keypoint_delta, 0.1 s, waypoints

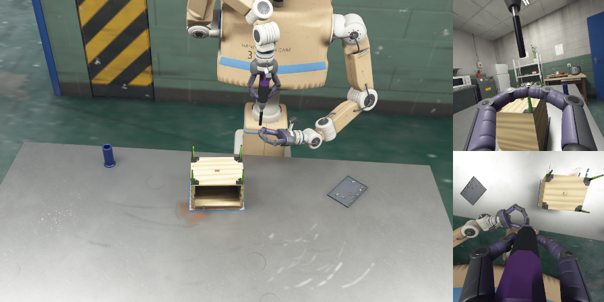R 152 1006 1429, 2 100 0, -100 2 -8, 26, tips 0 -26 146, 0 17 146. L 158 1195 1433, -90 -30 -32, -37 13 92, 0, tips 0 7 130, 0 -6 130. Base. Camera 1416, 2 66 75, 100 -3 0

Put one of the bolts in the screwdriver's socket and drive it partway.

R500500500486500498514499501t500527490i500461476 L494519504506484496510488488t500498499i500504498 B500501500
